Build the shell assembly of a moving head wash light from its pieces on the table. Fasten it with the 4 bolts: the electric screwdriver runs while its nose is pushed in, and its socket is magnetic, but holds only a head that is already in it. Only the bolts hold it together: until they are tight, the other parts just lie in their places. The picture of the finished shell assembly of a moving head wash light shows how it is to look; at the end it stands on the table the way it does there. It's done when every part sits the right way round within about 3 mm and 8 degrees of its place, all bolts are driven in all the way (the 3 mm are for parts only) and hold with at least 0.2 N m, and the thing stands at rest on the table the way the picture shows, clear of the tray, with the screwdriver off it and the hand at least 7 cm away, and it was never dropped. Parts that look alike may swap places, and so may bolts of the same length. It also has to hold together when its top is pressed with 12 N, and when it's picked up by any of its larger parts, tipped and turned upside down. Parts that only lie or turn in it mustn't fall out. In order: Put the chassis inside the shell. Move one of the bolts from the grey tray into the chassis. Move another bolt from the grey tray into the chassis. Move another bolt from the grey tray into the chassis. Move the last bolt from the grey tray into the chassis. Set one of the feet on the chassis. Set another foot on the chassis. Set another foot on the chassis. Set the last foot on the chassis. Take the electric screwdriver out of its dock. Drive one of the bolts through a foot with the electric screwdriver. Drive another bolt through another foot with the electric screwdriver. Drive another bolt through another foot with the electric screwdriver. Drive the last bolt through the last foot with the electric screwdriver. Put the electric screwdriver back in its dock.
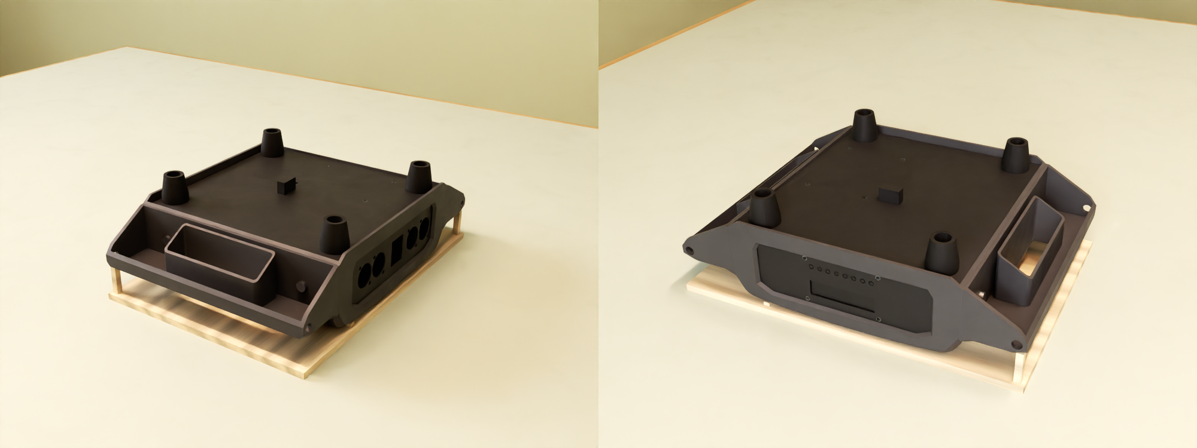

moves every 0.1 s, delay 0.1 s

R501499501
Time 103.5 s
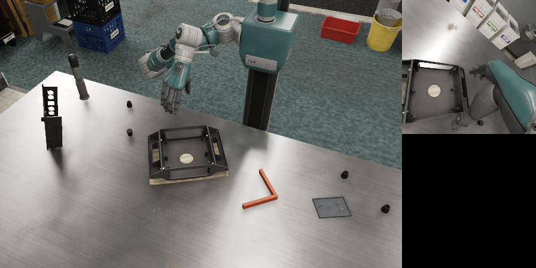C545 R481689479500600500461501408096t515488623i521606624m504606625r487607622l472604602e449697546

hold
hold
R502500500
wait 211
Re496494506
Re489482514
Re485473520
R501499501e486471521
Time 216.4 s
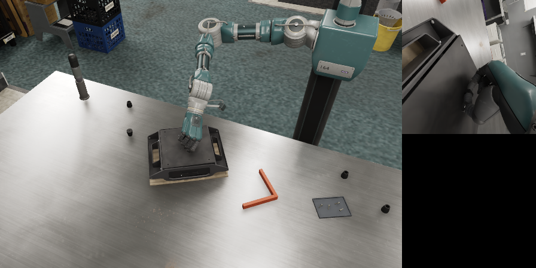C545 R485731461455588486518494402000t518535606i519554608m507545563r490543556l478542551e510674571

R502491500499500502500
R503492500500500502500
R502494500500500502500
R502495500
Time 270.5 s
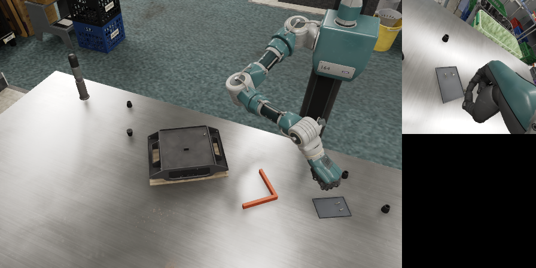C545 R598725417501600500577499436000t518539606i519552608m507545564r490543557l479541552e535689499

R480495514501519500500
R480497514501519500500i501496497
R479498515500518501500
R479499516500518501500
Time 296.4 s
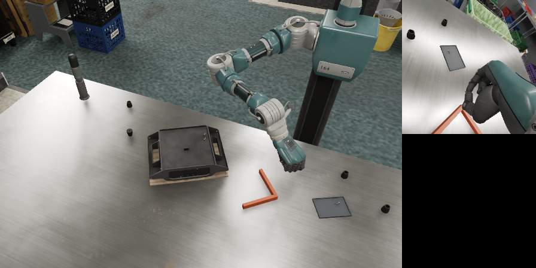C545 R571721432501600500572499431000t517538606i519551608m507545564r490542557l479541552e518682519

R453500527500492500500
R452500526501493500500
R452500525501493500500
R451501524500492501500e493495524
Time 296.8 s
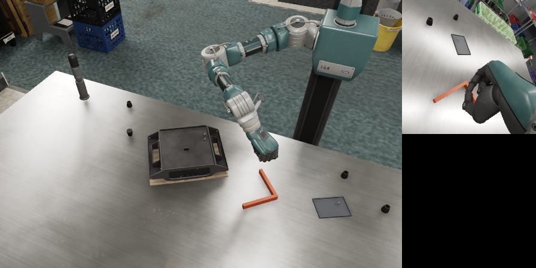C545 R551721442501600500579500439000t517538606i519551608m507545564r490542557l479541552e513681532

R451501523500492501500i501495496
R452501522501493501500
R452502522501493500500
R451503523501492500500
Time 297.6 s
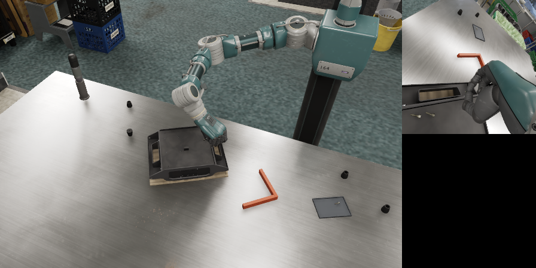C545 R507723463500600500591500459000t517538606i519551608m507545564r490542557l479541552e509678545

R473510515501495501500
R483516510
R492517505
R498513501
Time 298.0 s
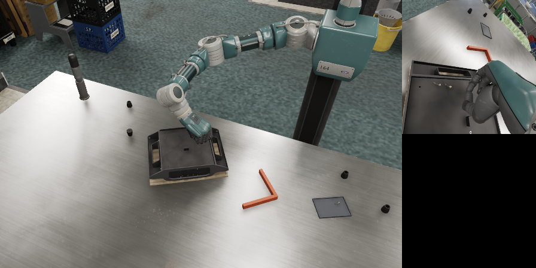C545 R498727467500600500593500463000t517538606i519551608m507545564r490542557l479541552e510679545

hold
hold
R501499501
hold
hold
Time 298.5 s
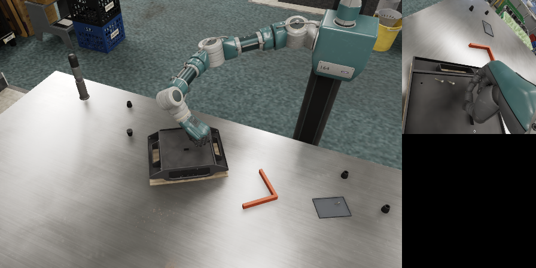C545 R497730467499600500593501463000t517538606i519551608m507545564r490542557l479541552e510680544

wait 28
R503500501
R508500503500499500500
R513502506
R518505507499499499500
R518508507
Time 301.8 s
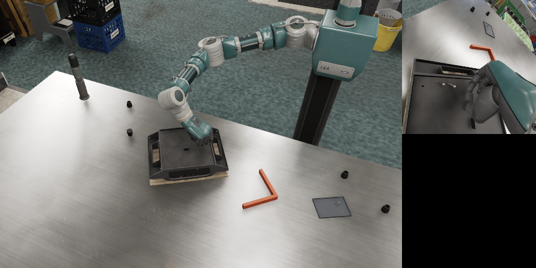C545 R500731468499600501593501464000t517538606i519551608m507545564r490542557l479541552e510680546

R512508504
R505507501
hold
hold
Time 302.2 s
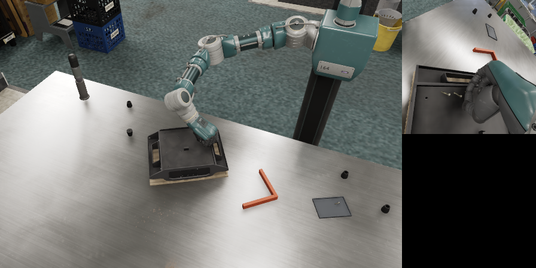C545 R504734469500600500593500464000t517538606i519551608m507545564r490542557l479541552e510681550

hold
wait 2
Rt500502499
Rt500501500i500498499
Rt500499500i500501500
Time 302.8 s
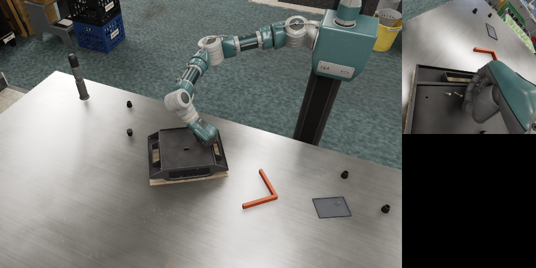C545 R504734469500600500593500464000t517538606i519551608m507545564r490542557l479541552e510681550

hold
Rt500498500i500502500
Rt500495500i499507500m500500502r500500502l500500502
Rt500494500i499509500m500499505l500500503
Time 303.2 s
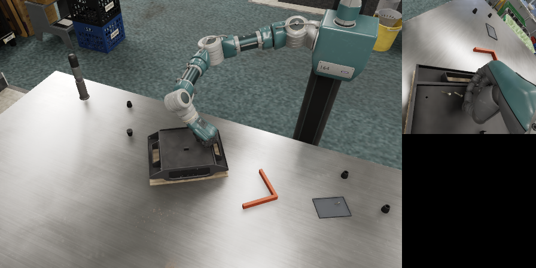C545 R504734469500600500593500464000t517537606i519553608m507545564r490542557l479541552e510681550

Rt500497500m499499507r500498506l500499503
Rm499499507l500500503
Rt500501500m500500502r500500503l501498503
Rm500500502r500500502l501498503
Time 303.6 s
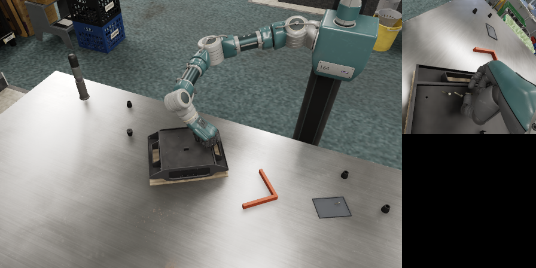C545 R504734469500600500593500464004t517533606i518561608m506543572r490540563l478541556e510681550

Rm500500502r500500502l500499503
Ri499501500
Rr500500501
Rr500500501
hold
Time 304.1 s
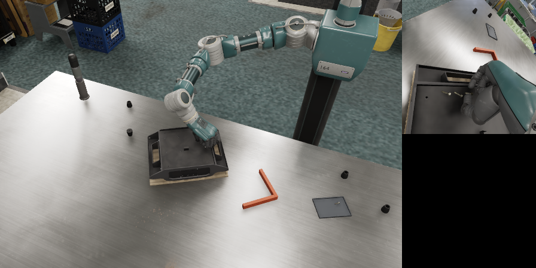C545 R504734469500600500593500464004t517533606i518561608m506543574r490540565l479539560e510681550

hold
hold
Ri500499500
hold
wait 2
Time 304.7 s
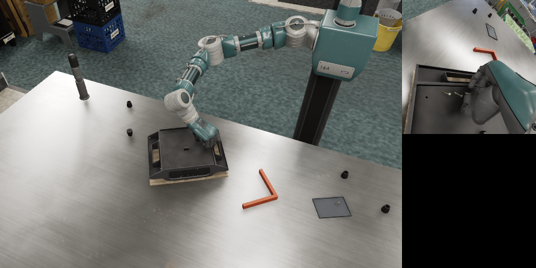C545 R504734469500600500593500464004t517533606i518561608m506543574r490540566l479539560e510681550

hold
hold
hold
hold
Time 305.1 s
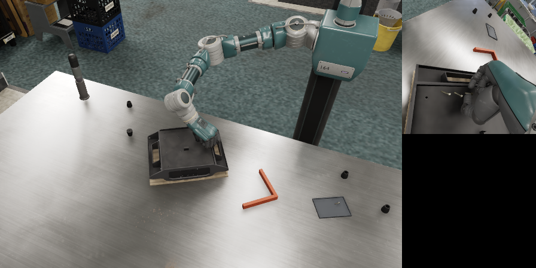C545 R504734469500600500593500464004t517533606i518561608m506543574r490540566l479539560e510681550

hold
hold
hold
Ri500499500
hold
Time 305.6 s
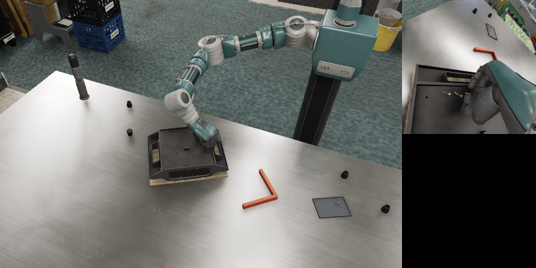C545 R504734469500600500593500464004t517533606i518561608m506543574r490540566l479539560e510681550

hold
hold
hold
hold
hold
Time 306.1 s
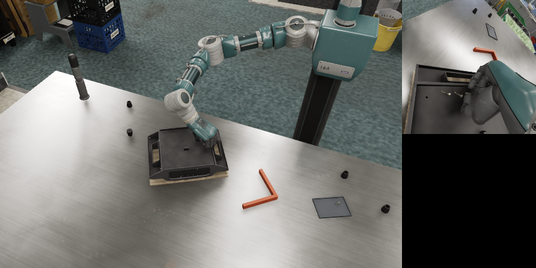C545 R504734469500600500593500464003t517533606i518560608m506543574r490540566l479539560e510681550

hold
hold
hold
hold
hold
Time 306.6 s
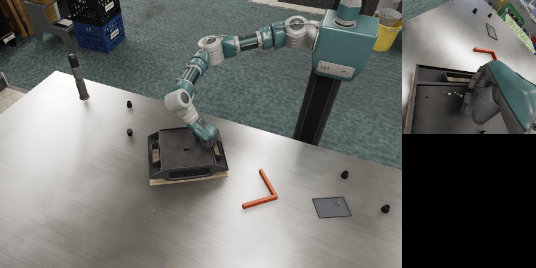C545 R504734469500600500593500464003t517533606i518560608m506543574r490540566l479539560e510681550

Ri499500500
hold
hold
hold
hold
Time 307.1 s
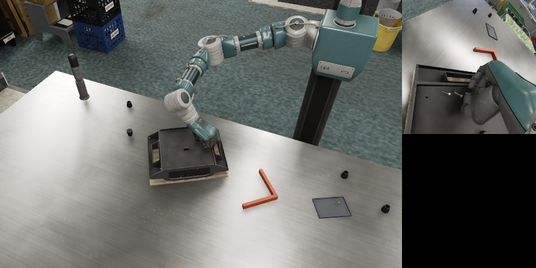C545 R504734469500600500593500464003t517534606i518560608m506543574r490540566l479539560e510681550

hold
hold
R502496500i499501500
R501490500
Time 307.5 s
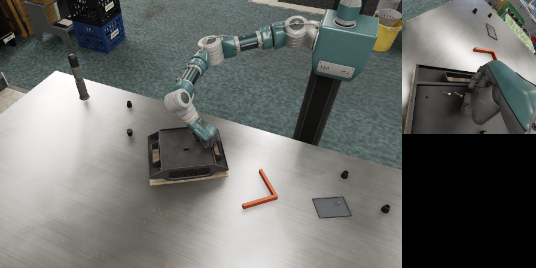C545 R504734469500600500593500464003t517534606i518560608m506543574r490540566l479539560e510681550

R503481499i500500501e499492499
R506474499500501500500i500499500
R515474495500503500500
R524480489500506500500
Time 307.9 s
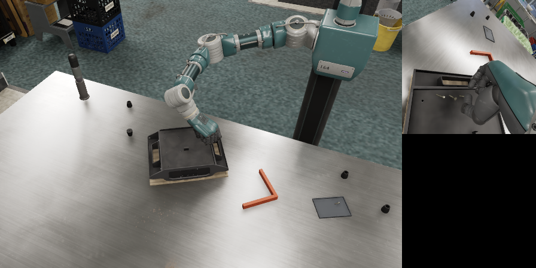C545 R505728469500600500593500463004t517533606i518561608m506543574r490540566l479539560e509679550

R534487483500508500500
R542493479500510500500
R548497477500511500500
R550497476500512500500e500501492
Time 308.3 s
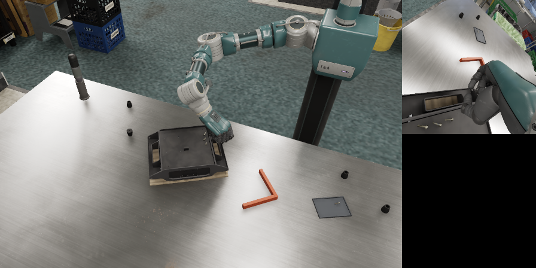C545 R518722463500600500589500454004t517533606i518561608m506543574r490540566l479539560e509678550

R551498476500512500500
R551499477499512500500
R551500477499512499500
R550500477499512499500
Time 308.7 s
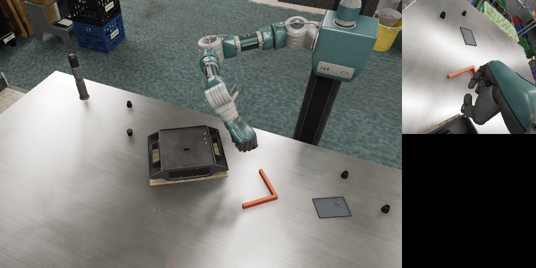C545 R539721453500600500579500439004t517533606i518561608m506543574r490540566l479539560e510679545

R550500476500512500500e506502475
R549500475500512500500
R550499475499512500500
R551500476499512500500
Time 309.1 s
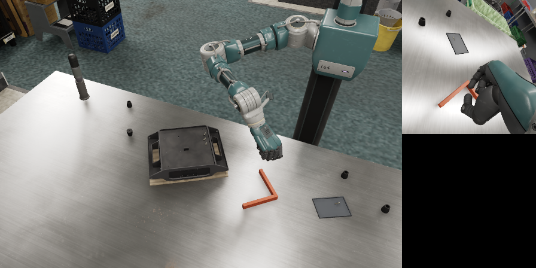C545 R559721443500600500568500426004t517533606i518561608m506543574r490540566l479539560e512680534

R552499476499512500500
R552501476500512500500e517503460
R551500476500512500500
R549498474500512500500
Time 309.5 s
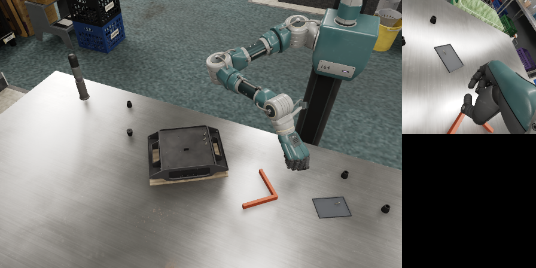C545 R581722432500600500554500416004t517533606i518561608m506543574r490540566l479539560e519683518

R549499474499512500500
R548503476499512500500
R545511479499511500500
R541519483500509500500e531510472
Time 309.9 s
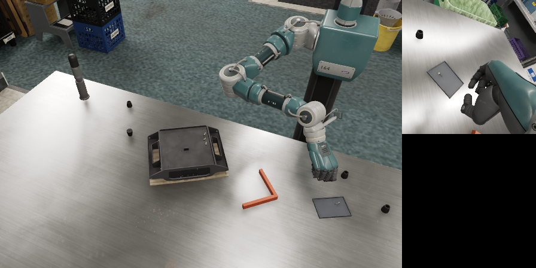C545 R601722422500600500539500408004t517533606i518561608m506543574r490540566l479539560e531684501

R533527487500507500500
R523532489499506500500
R514535493499504500500
R507535496
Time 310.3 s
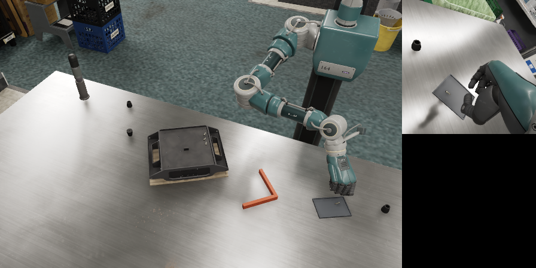C545 R615733416501600500529500404004t517533606i518561608m506543574r490540566l479539560e543690492

R503529499
R502520501
R502509501
R502503501
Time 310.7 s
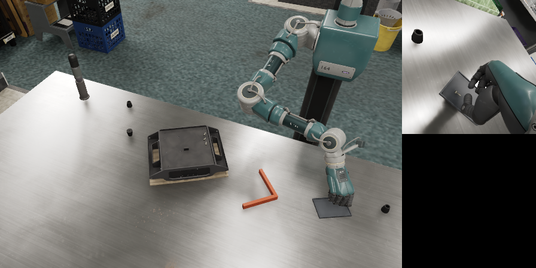C545 R616745415501600500527500404004t517533606i518561608m506543574r490540566l479539560e546696493

Re500497499
hold
hold
hold
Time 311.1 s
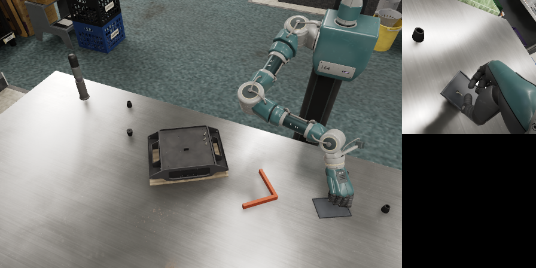C545 R617745415501600499527499404004t517533606i518561608m506543574r490540566l479539560e546696493

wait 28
R501502501
R502506500
R503510500501499500500
R504512501501498500500
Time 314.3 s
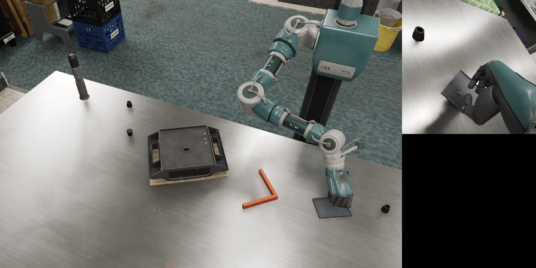C545 R617747415501600500527499404004t517533606i518561608m506543574r490540566l479539560e546697493

R503513501
R502511500
R502507500
R502503500
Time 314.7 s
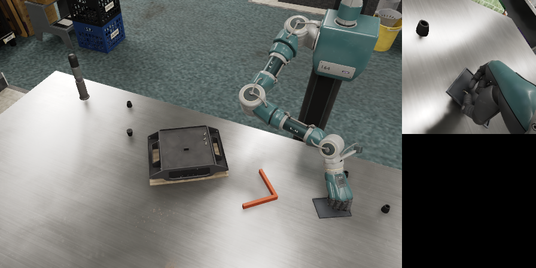C545 R618752415501600501529500404004t517533606i518561608m506543574r490540566l479539560e547699493

hold
hold
Rt500502500i500497500
Rt500504500i500495500
Rt500504500i501495500
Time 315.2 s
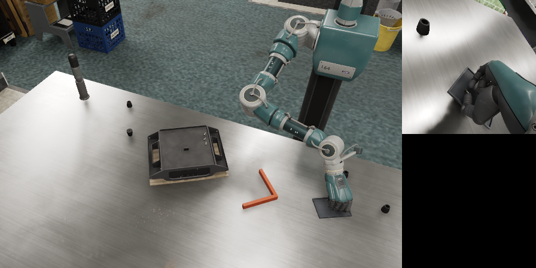C545 R618753415501600500529500404003t517534606i518560608m506543574r490540566l479539560e548699493

Ri501494499
Ri501495499
Rt500502500i500496500
R501500501t500502500
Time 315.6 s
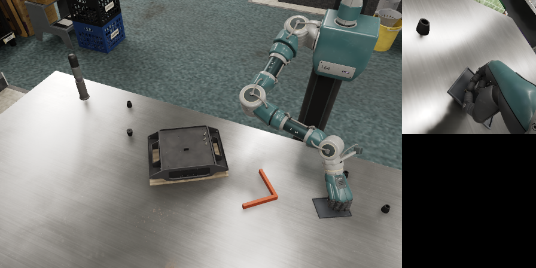C545 R618753415501600500529500404000t517538606i519553608m506543574r490540566l479539560e548699493

Rt500504500
Rt500501499i500498499
Rt501502498i501496497m500500498r500500498l500500498
Rt501503498i501495497m500500497r500500497l501500497
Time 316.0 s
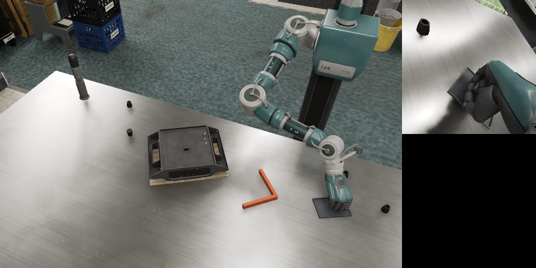C545 R618753415501600500529500404000t517539607i519552609m506543574r490540566l479539560e548699493

Rt501504498m500500497r500500497
Rm500500497r500500497l501500497
Rm500500497r500500497
Rm500500497r500500497l500500498
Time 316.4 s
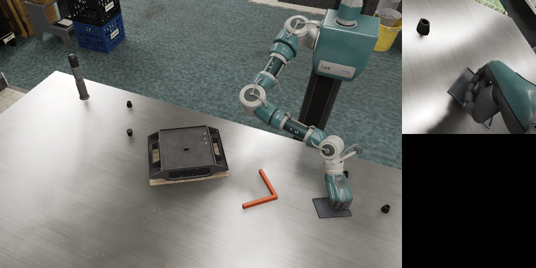C545 R618753415501600500529500404000t518539606i519552608m506543570r490540563l479539557e548699493

Rm500500497r500500497l500500498
Rm500500497r500501498l500501498
Rr500501498
Rm500501498l500501499
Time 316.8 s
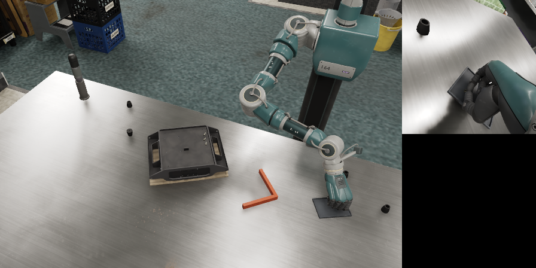C545 R618753415501600500529500404000t518539606i519552608m507543566r490541559l479540553e548699493

Rr500501499l500501499
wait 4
R501498500
R501494500
R501488501
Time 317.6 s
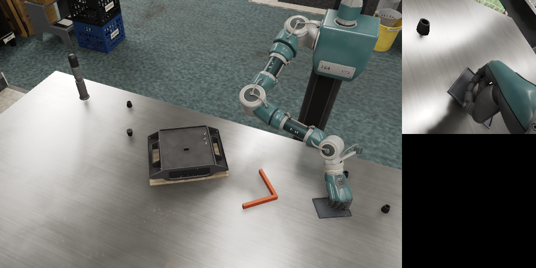C545 R618752415501600501529500404000t518539606i519551608m507544564r490542558l479541552e548699493

R502481501
R501471502
R498462502500502500500e493480495
R490456504500506500500
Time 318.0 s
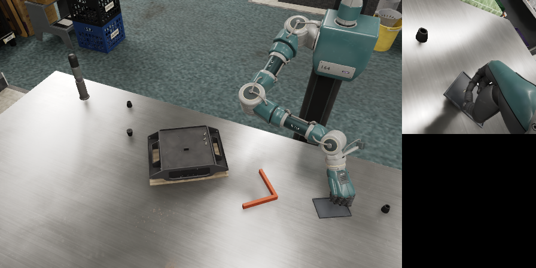C545 R618745415501600500529500404000t518539606i519551608m507544564r490542558l479541552e547696492

R483455507500510501500t500503498
R475462511500514501500
R469472513500517500500
R466482514501519500500
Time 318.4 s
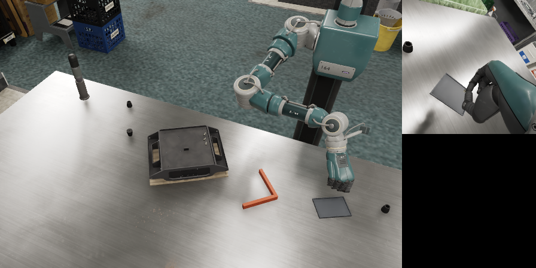C545 R611727417500600500516500401000t518539606i519551608m507544564r490542558l479541552e541688493

R466489514501519500500i501496497e483493514
R466495514500519501500
R466497515500519501500
R467499515500519500500
